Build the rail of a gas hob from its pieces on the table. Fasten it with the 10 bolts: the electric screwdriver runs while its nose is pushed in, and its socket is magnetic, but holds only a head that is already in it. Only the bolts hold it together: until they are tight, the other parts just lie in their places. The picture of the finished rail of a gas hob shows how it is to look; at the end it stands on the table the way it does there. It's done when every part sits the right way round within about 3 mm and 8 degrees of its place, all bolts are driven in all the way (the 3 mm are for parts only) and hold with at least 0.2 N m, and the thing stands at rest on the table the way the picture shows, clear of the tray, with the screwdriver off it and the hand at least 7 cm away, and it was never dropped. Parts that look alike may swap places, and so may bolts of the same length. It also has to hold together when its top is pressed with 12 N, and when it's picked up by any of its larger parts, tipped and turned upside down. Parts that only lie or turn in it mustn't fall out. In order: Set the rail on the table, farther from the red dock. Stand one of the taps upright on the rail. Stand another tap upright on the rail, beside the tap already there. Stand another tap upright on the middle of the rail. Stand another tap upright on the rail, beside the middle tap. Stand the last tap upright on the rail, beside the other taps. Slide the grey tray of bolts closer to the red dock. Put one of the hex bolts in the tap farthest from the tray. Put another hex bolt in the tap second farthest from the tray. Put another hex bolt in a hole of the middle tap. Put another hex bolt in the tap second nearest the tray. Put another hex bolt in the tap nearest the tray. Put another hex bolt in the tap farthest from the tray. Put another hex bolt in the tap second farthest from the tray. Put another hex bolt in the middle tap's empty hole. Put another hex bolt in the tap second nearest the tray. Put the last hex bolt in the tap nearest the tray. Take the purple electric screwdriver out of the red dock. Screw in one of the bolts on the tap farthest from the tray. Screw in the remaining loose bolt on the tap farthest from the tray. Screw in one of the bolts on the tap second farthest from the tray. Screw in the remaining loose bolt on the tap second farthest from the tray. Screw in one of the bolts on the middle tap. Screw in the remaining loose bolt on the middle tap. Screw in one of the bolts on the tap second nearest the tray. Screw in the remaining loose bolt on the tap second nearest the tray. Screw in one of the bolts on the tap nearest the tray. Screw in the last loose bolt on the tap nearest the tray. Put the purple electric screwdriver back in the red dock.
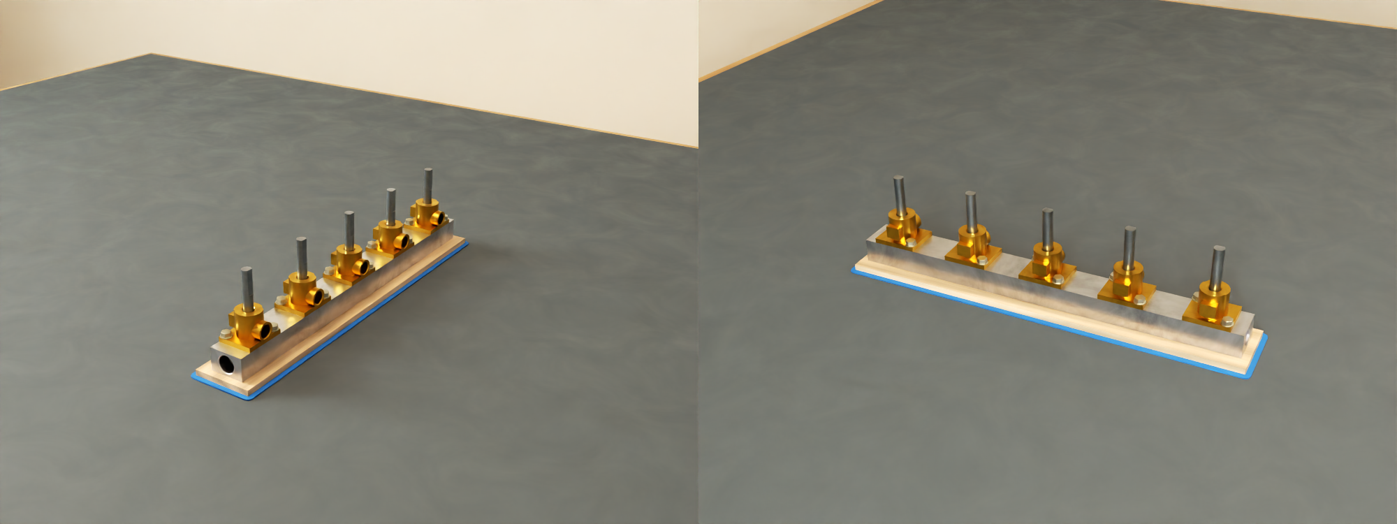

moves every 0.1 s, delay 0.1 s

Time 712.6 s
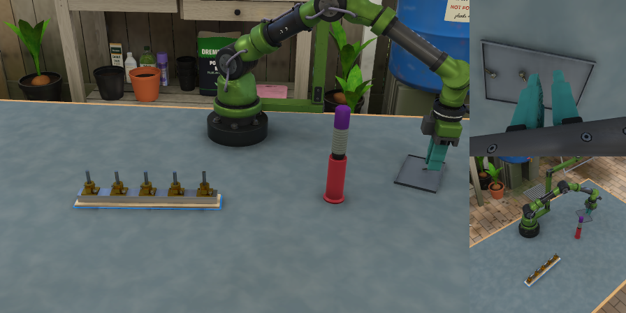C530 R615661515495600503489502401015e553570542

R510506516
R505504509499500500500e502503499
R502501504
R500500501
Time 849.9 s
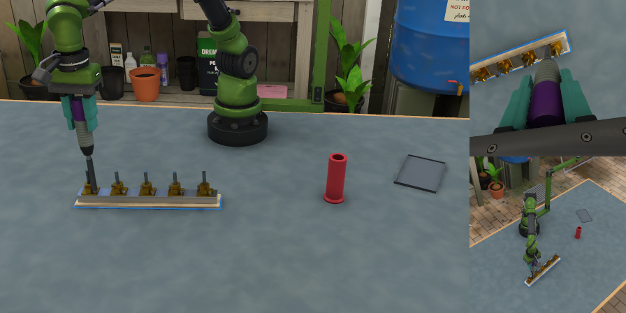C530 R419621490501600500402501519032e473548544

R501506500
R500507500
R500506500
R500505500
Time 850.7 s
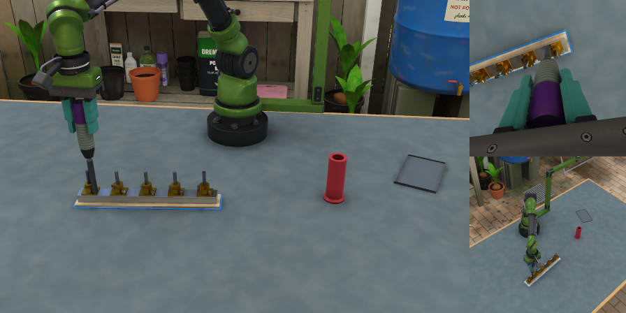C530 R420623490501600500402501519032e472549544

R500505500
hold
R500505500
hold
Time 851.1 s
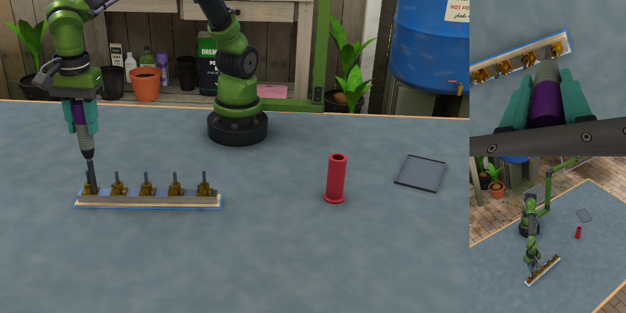C530 R420623490501600500402501519032e472549544

hold
R500505500
hold
hold
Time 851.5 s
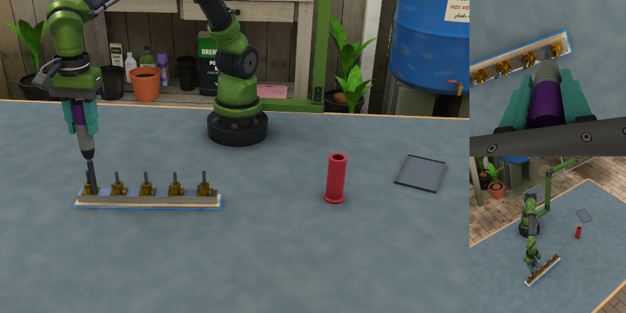C530 R420623490501600500402501519032e472549544

hold
R500505501
hold
hold
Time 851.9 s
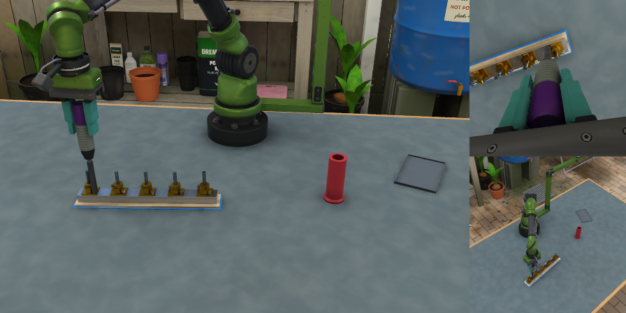C530 R420624490501600500402501519032e472549544

R500505500
hold
hold
R500504499
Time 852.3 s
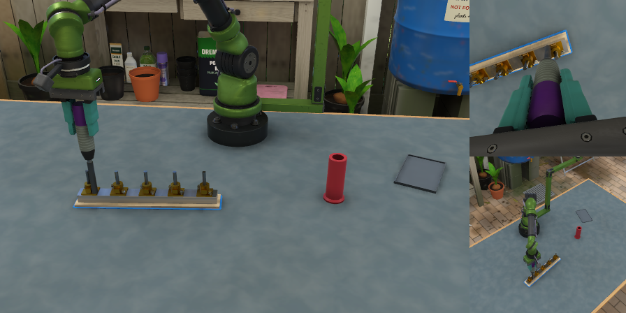C530 R419624490501600500402501519032e472549544

hold
R500505499500500501500
hold
hold
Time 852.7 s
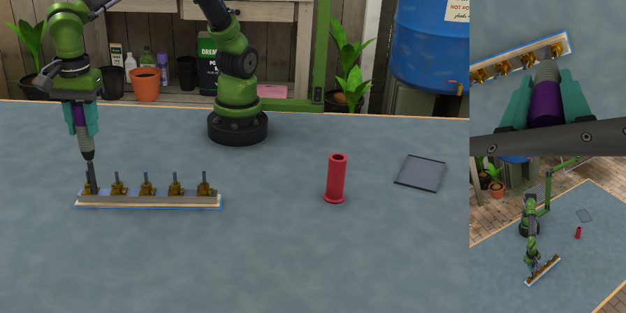C530 R420624489501600500402500518031e472549543

hold
hold
hold
hold
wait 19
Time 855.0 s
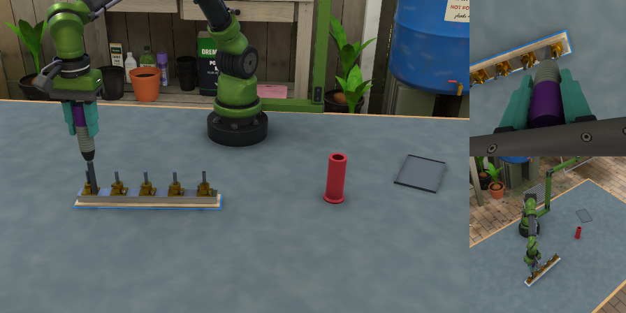C530 R420624489501600501402500519031e472549543

hold
hold
hold
hold
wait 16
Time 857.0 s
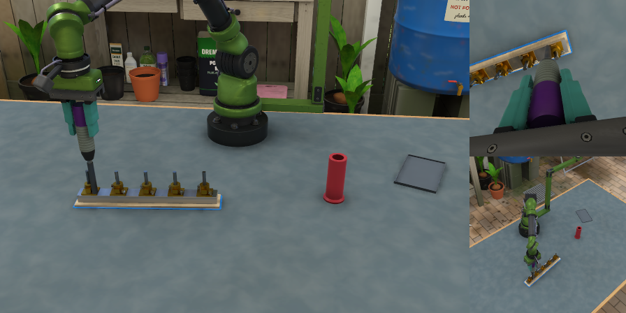C530 R420624489501600501402500519031e472549543

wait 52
R500501500
R500498500
R502494500
R504491501
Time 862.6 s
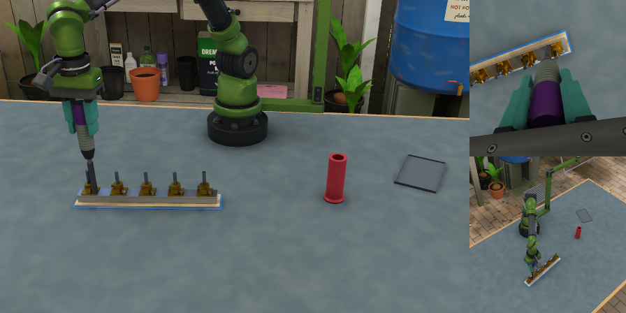C530 R420623489500600500402500519031e473549544

R509487504
R514489508
R517494510
R516499510
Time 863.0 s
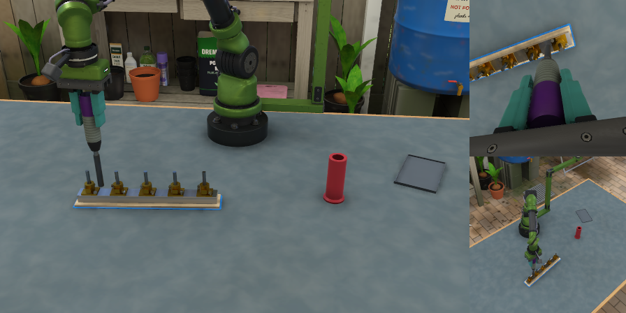C530 R424619492500600500402500519031e476546547

R511501507
R505501503
R502500501
hold
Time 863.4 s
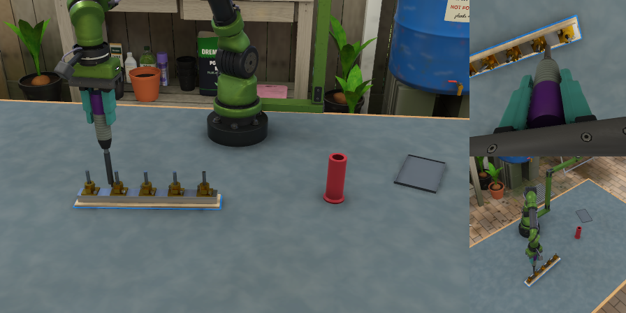C530 R428620494500600500402500519031e479544550

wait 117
R501500500
R502501500
R502501500
R501502500
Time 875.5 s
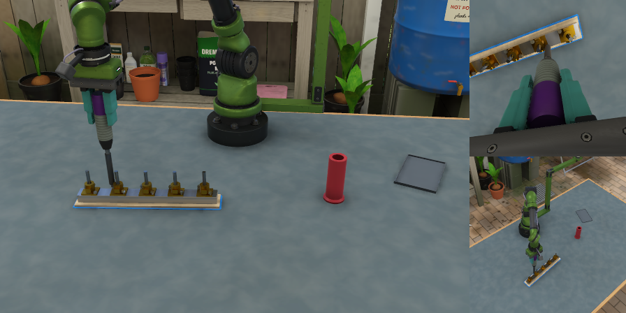C530 R429620494500600500402500519031e479544550

R500502500
R499502500
R498501500
R498500501
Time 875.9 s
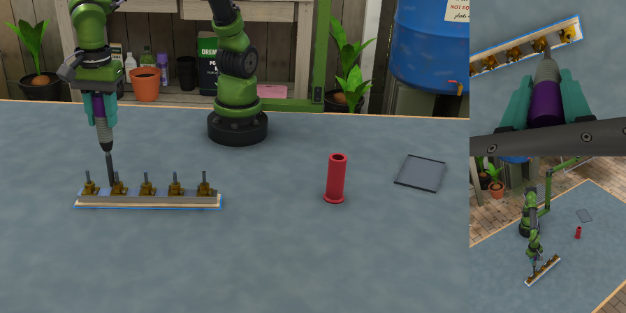C530 R429621494500600500402500519031e479544550

hold
R500501500
R501501500
R502502500
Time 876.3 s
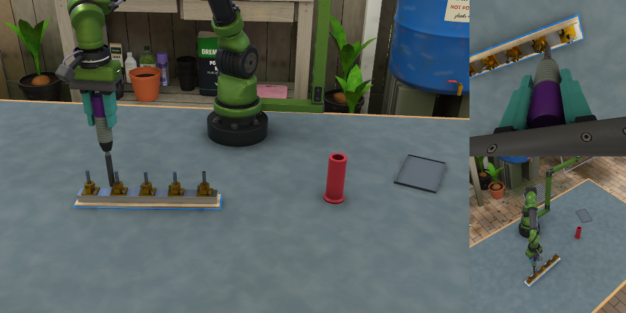C530 R428621494500600500402500519031e479544550

R501503500
R501504499
R501505499
R501505500
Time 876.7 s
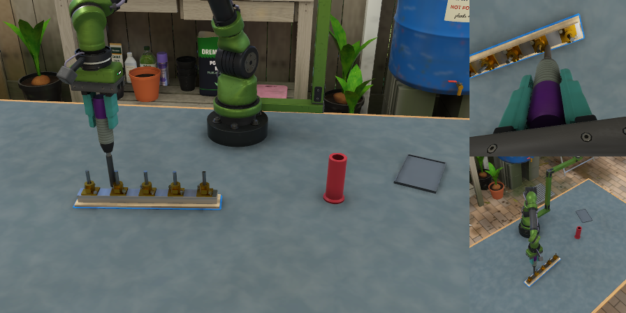C530 R429622494500600501402500519031e479544550

R500505500
hold
R500504500
hold
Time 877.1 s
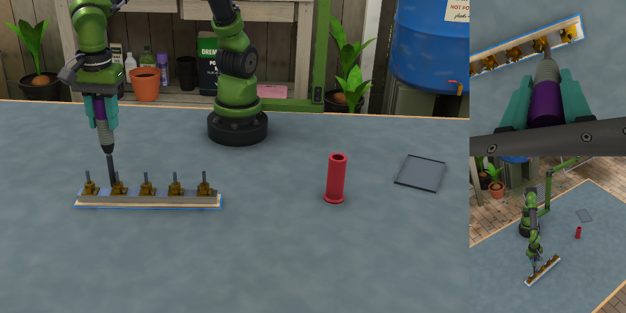C530 R429623494500600500402500519031e479544550

R500504500
hold
R500505500
hold
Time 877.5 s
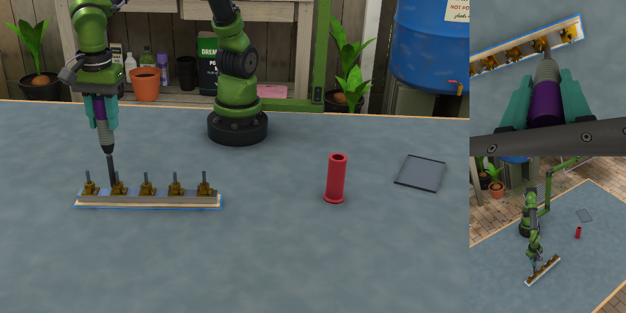C530 R429623494500600500402500519031e479544550

hold
hold
R500504501
hold
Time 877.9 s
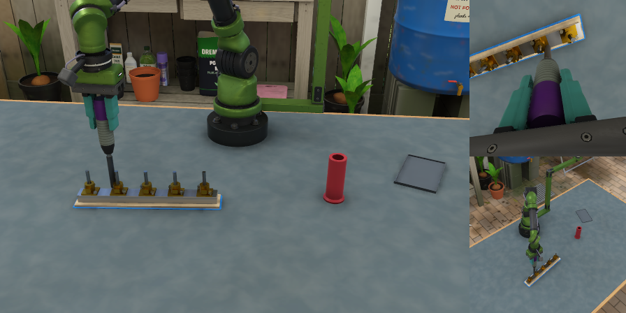C530 R429623495500600500402500519031e479544550

R500504500
R500505500
hold
R500505500
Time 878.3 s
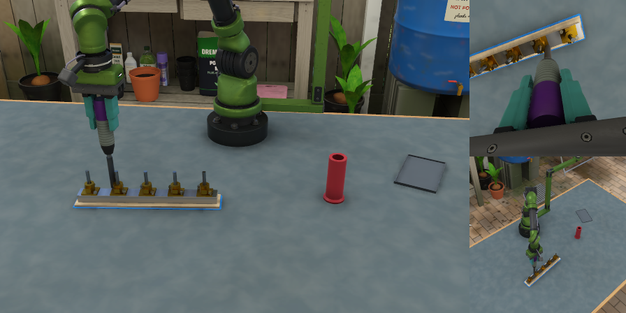C530 R429623495500600500402500519031e479544550

hold
hold
hold
hold
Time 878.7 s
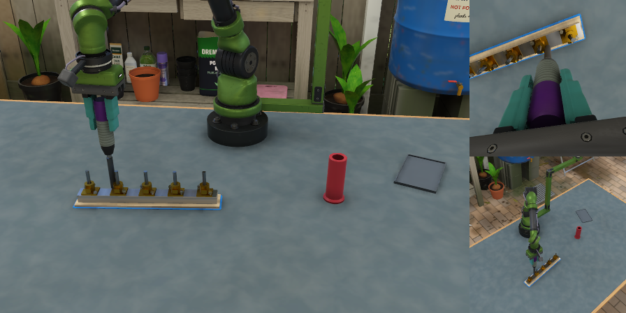C530 R429624495500600500402500519031e479544550

R500504499
hold
R501504500
hold
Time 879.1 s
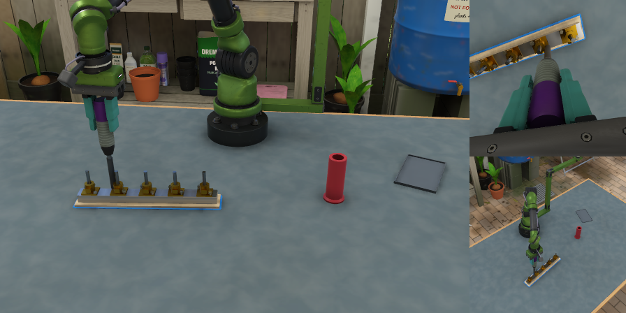C530 R429624494500600501402500519031e479544549

hold
hold
hold
hold
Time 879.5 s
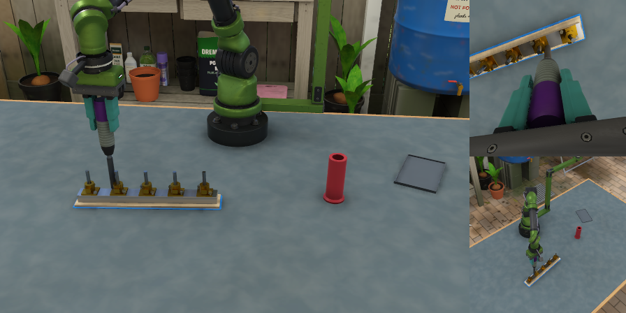C530 R429624495500600500402500519031e479544550

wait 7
R500502500
R500500500
R500496500
R499491500
R498487496
